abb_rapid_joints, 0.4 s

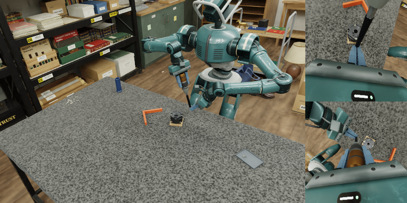R joints 95 18 -79 89 -78 89 9, 448 21 1040, -5 26 -97, 89 -42 -16, 38. L joints 71 52 -86 113 -90 46 -23, 436 72 886, 14 -64 -75, -98 -21 0, 2. Torso joints 365. Base. Camera 1412 636 1671, -63 -56 -54, -63 78 -7
T_ROB_R: MoveAbsJ [95.5,17.7,-79.0,88.7,-77.5,89.4,8.8], vmax, fine, tool0;
T_ROB_R: g_MoveTo 37.6;
T_ROB_L: MoveAbsJ [71.3,51.5,-85.9,112.8,-89.8,45.6,-23.0], vmax, fine, tool0;
T_ROB_L: g_MoveTo 2.0;
Set_torso [365.5];
Set_base [0.0,0.0,0.0];

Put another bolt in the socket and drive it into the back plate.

T_ROB_R: MoveAbsJ [95.2,17.7,-78.5,88.9,-78.0,89.5,3.3], vmax, fine, tool0;
T_ROB_R: g_MoveTo 0.0;
T_ROB_L: MoveAbsJ [71.3,51.5,-85.8,112.9,-89.9,45.6,-22.8], vmax, fine, tool0;
T_ROB_L: g_MoveTo 0.4;
